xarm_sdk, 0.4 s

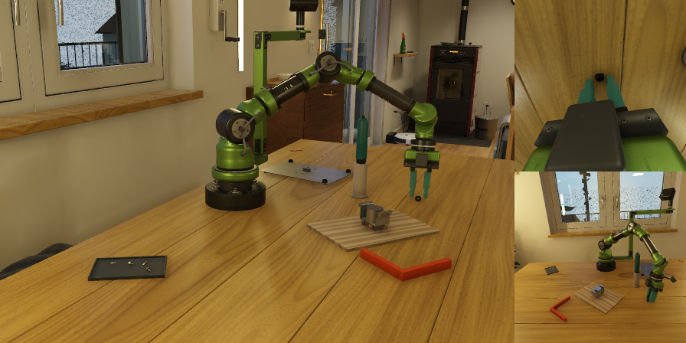R 458 256 781, 2 -16 -99, -99 -14 0, 26. Camera 716 -1305 1244, -43 87 -26, 90 45 1
arm.set_servo_cartesian([457.8, 255.6, 781.0, -179.9, -9.2, -82.0])
arm.set_gripper_position(233)

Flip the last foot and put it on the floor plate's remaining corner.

arm.set_servo_cartesian([456.7, 255.0, 778.6, -180.0, -9.1, -82.0])
